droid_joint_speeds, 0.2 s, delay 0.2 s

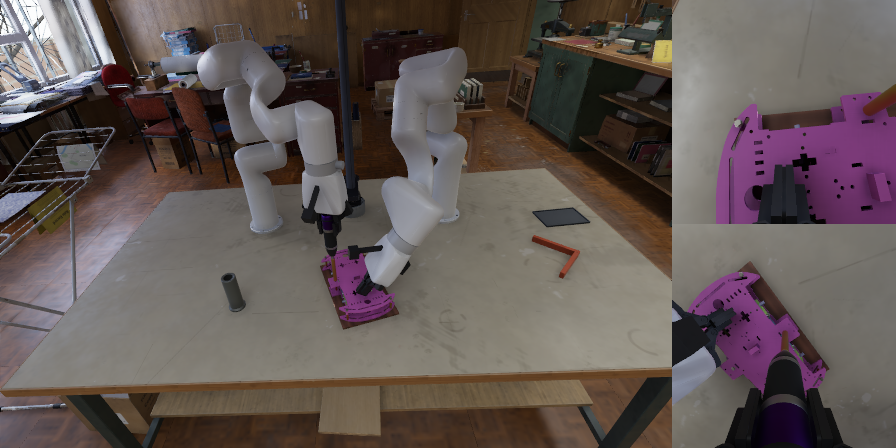R joints 22 -1 14 116 1 64 55, 442 -57 241, 1 2 -100, -35 -94 -2, 31. L joints 60 22 -33 125 79 39 -115, 503 26 80, 10 -58 -81, -98 -18 1, 0. Camera 1165 10 724, -83 -6 -55, -2 100 -8

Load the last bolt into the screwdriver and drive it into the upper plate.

[0.00, 0.00, 0.00, 0.01, 0.00, -0.01, 0.00, 1.00, 0.00, 0.00, 0.00, 0.00, 0.00, 0.00, 0.00, 1.00]
